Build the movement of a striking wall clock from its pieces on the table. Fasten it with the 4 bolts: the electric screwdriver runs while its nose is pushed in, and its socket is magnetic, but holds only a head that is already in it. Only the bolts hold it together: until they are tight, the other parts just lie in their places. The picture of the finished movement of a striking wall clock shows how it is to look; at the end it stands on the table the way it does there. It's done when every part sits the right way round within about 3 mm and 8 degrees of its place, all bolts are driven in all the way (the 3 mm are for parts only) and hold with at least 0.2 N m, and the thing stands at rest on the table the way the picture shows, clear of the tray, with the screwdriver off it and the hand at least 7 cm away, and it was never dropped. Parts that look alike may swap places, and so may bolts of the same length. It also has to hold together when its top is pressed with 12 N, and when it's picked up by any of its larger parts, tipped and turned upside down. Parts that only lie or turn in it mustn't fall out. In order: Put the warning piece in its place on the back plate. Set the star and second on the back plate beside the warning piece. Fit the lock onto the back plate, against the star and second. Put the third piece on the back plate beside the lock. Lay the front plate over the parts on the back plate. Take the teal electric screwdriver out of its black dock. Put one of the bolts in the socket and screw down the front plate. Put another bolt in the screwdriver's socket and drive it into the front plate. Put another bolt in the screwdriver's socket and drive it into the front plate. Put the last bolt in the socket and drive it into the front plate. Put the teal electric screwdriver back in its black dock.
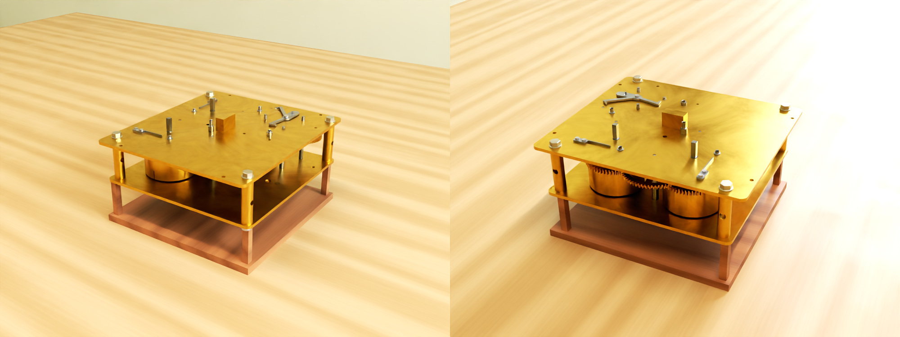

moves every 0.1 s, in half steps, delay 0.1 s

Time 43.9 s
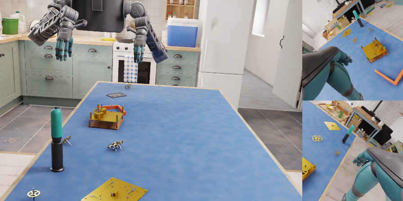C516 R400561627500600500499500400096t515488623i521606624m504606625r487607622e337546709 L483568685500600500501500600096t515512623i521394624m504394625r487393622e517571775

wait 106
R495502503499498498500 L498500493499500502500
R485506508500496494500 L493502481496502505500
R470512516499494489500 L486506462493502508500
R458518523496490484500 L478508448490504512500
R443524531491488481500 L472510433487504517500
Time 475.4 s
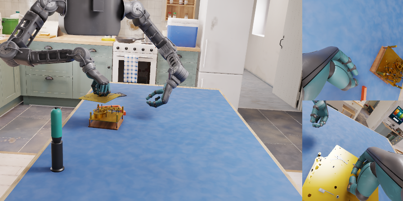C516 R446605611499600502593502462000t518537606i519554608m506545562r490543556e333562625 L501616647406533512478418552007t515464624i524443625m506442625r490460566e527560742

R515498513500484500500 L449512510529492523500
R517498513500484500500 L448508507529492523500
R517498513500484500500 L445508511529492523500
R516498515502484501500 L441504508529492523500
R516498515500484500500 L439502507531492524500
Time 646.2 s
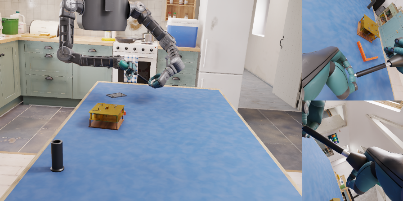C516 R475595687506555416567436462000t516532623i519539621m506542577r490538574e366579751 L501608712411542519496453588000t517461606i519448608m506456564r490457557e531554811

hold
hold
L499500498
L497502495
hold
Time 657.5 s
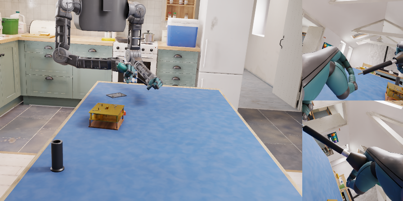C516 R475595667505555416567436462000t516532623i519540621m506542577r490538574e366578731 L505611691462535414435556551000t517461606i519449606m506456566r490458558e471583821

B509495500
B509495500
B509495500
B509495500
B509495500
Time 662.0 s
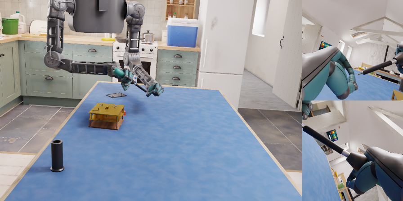C516 R475595628506555416567436462000t516532623i519539621m506542577r490538574e365578692 L505611653462535414435556551000t517461606i519449606m506456566r490458558e470583782

hold
Ri506475482
hold
hold
Ri506474481
hold
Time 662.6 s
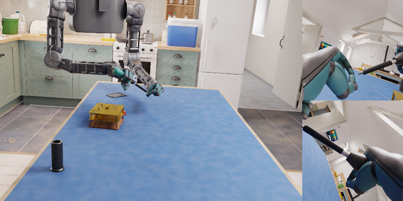C516 R475595628506555416567436462000t516532623i519540621m506542577r490538574e365578692 L505610653462535414435556551000t517461606i519449606m506456566r490458558e470583782

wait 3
Rt512538481
R497494497501500502500 L510498503
R494486492501500504500 L521498508i500501500
R487476481502500509500 L536494513500504500500
R481466473500502515500 L545492516501508502500
R473456465500502521500 L550490513503514505500m500500502r500500502
R466450459499502525500 L545488509506520508500t501500500i500498501m500499503r500501504
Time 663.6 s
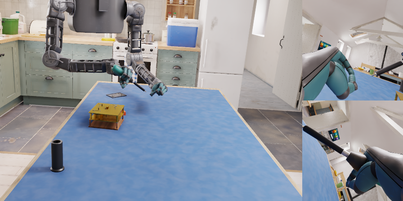C516 R471590624500554416572441462000t516532623i519539621m506542577r490538574e363577689 L512609656459535416437555554000t517461606i519449607m506456566r490458558e480582785

R465450456498500529500 L537488503509526511500t500502500i499495501m500499505r500501506
R466456459498500529500 L526492497513530512500t500502501i499495501r500501505
R472460467496500528500 L517498492519530514500t500503500i499495500r500500504e604470495
R477464472494500527500 L511500493523528513500m500500502r500500502
R485468479493498529500e496480465 L508504494526526512500t500503500i500497500
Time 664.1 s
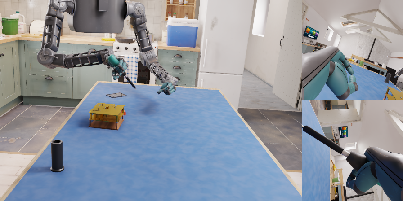C516 R463579614488550414583458464000t516532623i519539621m506542577r490538574e359574682 L518607657438537431446544572000t517463606i519444608m507455571r490460565e501578785

R490474485491498529500 L502506492528524512500i500497500
R497478491490498526500 L497508491530520511500m500501501
R501482498488498526500 L492508493532518512500t500502500
R505484506488498526500 L485510494535516510500m500501501
R508488509486498525500 L481514492537514509500m500501501
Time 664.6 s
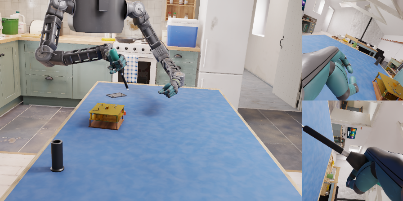C516 R460572611479537410592477469000t516532623i519539621m506542577r490538574e359570675 L518609656422544456459517590003t517466606i518440608m507456573r490460566e520568780

R515494513484498525500 L479516492538510507500
R518500516484498525500 L478516491538508507500i499499500
R520504518485498523500 L471518491538506507500e532468464
R520508518487498521500 L467520490538506505500
R518516516489498517500 L463522491537502503500
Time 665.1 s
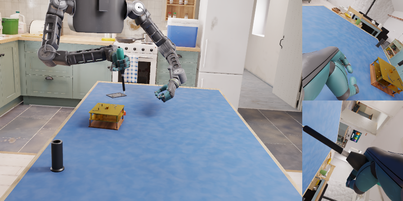C516 R464570614474518405596494473000t516532623i519539621m506542577r490538574e363569674 L511614655415548479467483593004t517467606i518439608m507457574r490460566e530560772

R513520512492498512500 L459526492537500501500
R508526507496500507500 L453528490540498499500
R503530503 L452528488538496497500
R502530501 L450530487537494494500
R499530502 L448532491538492492500
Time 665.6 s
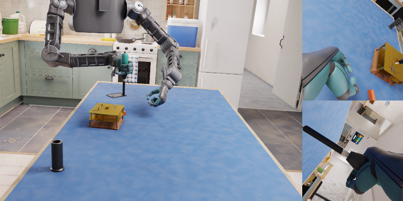C516 R467576617473508404596502473000t516532623i519539621m506542577r490538574e367570675 L500621653414551496468452581004t517467606i518439608m507457574r490460566e532555761

R502528501 L450532493534492491500
R500526500e501500498 L458528494529490492500
R500518500 L466524494521492494500
R498510499 L476516495514494494500
R500504500t512538480 L486510498
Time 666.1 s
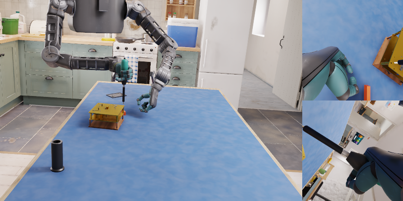C516 R467583617473508404596502473000t516532623i519539621m506542577r490538574e367571676 L489629651418556505458434562004t517467606i518439608m507457574r490460566e529555750

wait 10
Ri506475482
hold
hold
R502502499i506474481
R502504499501500502500
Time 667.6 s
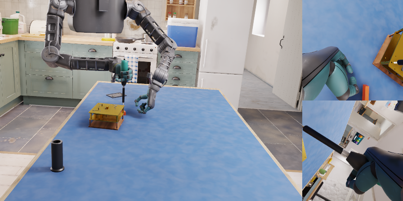C516 R467584617473508404596502473000t516532623i519540621m506542577r490538574e367571676 L487630651418558506457432560004t517467606i518439608m507457574r490460566e528555748

R502504499
R502502501t511538481
hold
R502500501
hold
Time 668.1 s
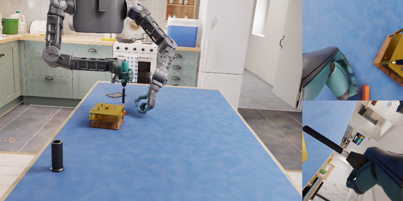C516 R467585617473508404596503473000t515532623i519540621m506542577r490538574e367571676 L487630651418558506457432560004t517467606i518439608m507457574r490460566e528555748

hold
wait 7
R500500500
R500502500
hold
R501502498
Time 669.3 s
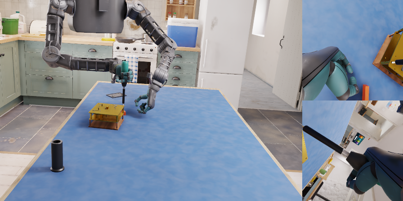C516 R467585617473508404596503473000t515532623i519539621m506542577r490538574e367571676 L487630651418558506457432560004t517467606i518439608m507457574r490460566e528555748

R501502498
hold
hold
hold
hold
Rt513538480
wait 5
R500500500
R500502500
R500504500
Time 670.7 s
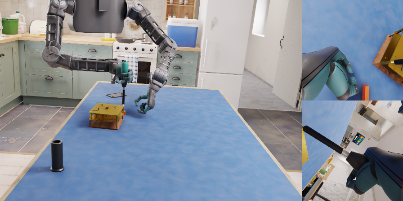C516 R467586617473508404596503473000t515532623i519539621m506542577r490538574e367571676 L487630651418558506457432560004t517467606i518439608m507457574r490460566e528555748

R500506500
hold
R501502498i506475482
R501500498
hold
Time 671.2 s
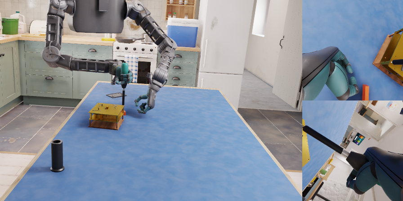C516 R467587617473508404596503473000t515532623i519539621m506542577r490538574e367571677 L487630651418558506457432560004t517467606i518439608m507457574r490460566e528555748

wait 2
R500500500
R500506500
R500510500
R500514500
hold
L500500500502500501500
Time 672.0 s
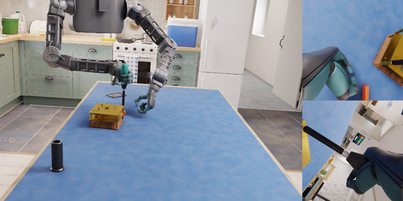C516 R467588617473509404596503473000t515532623i519539621m506542577r490538574e368571677 L487630651418558506457432560004t517467606i518439608m507457574r490460566e528555748

R498508501
R498510501
hold
R499510502
hold
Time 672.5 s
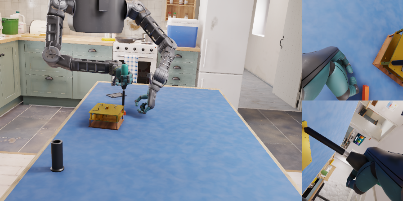C516 R467589616473509404596503474000t515532623i519539621m506542577r490538574e367571677 L487630651418557506457432559004t517467606i518439608m507457574r490460566e528555748

hold
R497510503
hold
hold
R499510502
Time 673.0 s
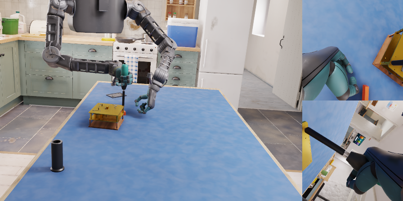C516 R467589617474509404596503474000t515532623i519539621m506542577r490538574e367571677 L487630651418557506457432559004t517467606i518439608m507457574r490460566e528555748

hold
hold
hold
R498510501
hold
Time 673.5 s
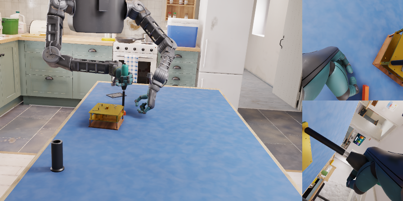C516 R467590616474509404596503474000t515532623i519539621m506542577r490538574e368571677 L487630651418557506457432559004t517467606i518439608m507457574r490460566e528555748

hold
R497510503
hold
R499510502
R499510502
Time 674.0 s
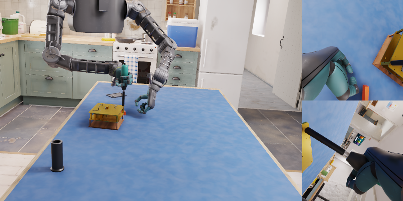C516 R467590617474510404596503474000t515532623i519539621m506542577r490538574e367571677 L487630651418557506457432559004t517467606i518439608m507457574r490460566e528555748

hold
R498510501
hold
hold
hold
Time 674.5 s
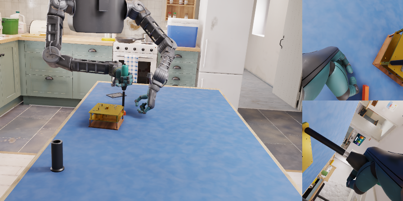C516 R467590616474510404596503474000t515532623i519539621m506542577r490538574e368571677 L487630651418557506457432559004t517467606i518439608m507457574r490460566e528555748

R498510501
hold
Re515548603
hold
hold
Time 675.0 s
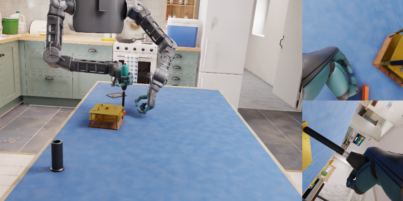C516 R467590616474510404596503474000t515532623i519539621m506542577r490538574e369577690 L487630650418557506457432559004t517467606i518439608m507457574r490460566e528555748

R496506499t505536483i507472479
R498504501
R499500504
R498492501
R498484501
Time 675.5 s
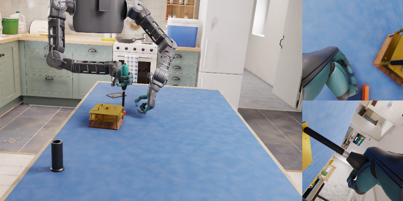C516 R467589616474509404596503474000t511534622i519538621m506542577r490538574e369577690 L487630651418557506457432559004t517467606i518439608m507457574r490460566e528555748

R499474502t510534484
R501466502
R500474500500500500500i506474480
R501482498
R501490498t511534484
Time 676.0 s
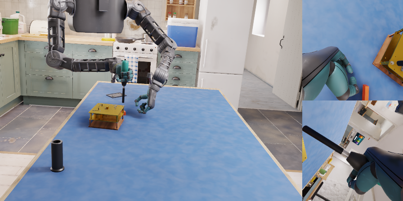C516 R467584617473508404596503473000t511534622i519538621m506542577r490538574e369577690 L487630651418557506457432559004t517467606i518439608m507457574r490460566e528555748

Rt511534483 L500500500
R500498500
hold
Rt512534483
hold
hold
hold
Rt513534483
hold
hold
Ri506475481
Rt513535483
hold
Rt514535483
hold
hold
hold
hold
Rt515535482
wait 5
Rt515536482
hold
Rt516536482i506476482
hold
hold
hold
hold
Rt516536481
hold
hold
hold
Rt517536481
hold
hold
hold
Rt517537481
hold
hold
Ri506476483
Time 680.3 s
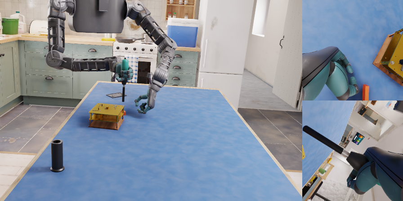C516 R467583617473507404596503473000t514533623i519539621m506542577r490538574e369577689 L487630651418557506457432559004t517467606i518439608m507457574r490460566e528555748

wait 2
Ri506475482
L500498500
R496498499501500496500 L502490501
R490496499502498492500 L506480502498502499500
R482494499502496488500 L515468506494506498500
R478494498501494484500 L529462515490508497500
R473494498502492480500 L545462524485512495500
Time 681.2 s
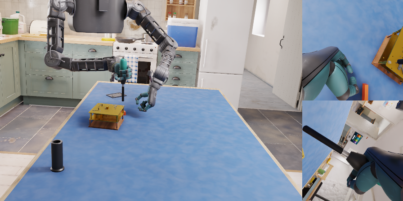C516 R465582617475509404597498475000t514533623i519539621m506542577r490538574e366577689 L488626652419558507458433561004t517467606i518439608m507457574r490460566e530554750

R470490497501490477500 L557466532479518494500e540474549
R467488499503490476500 L564468536476520491500
R467486499503490476500 L569470535472518488500
R471484500505492476500 L566468532473516486500
R473486500507492477500 L562466529473514486500
